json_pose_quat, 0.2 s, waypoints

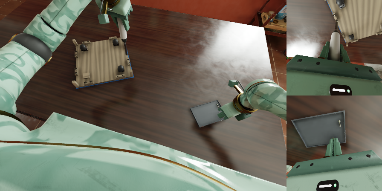R 394 -269 790, 0 1 -100, 61 -79 0, 3. L 581 243 982, 31 -5 -95, 17 99 0, 30. Base. Camera 137 18 1322, 42 13 -90, 29 -96 0
{"right": {"position": [0.394, -0.269, 0.790], "rotation": [0.002, -0.946, -0.325, -0.003], "gripper": 0.003}, "left": {"position": [0.581, 0.243, 0.982], "rotation": [0.156, 0.083, 0.984, -0.013], "gripper": 0.030}, "base": [0.000, 0.000, 0.000]}

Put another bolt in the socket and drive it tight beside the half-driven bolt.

{"right": {"rotation": [0.001, -0.946, -0.324, -0.003], "gripper": 0.005}, "left": {"position": [0.582, 0.242, 0.975], "gripper": 0.000}}
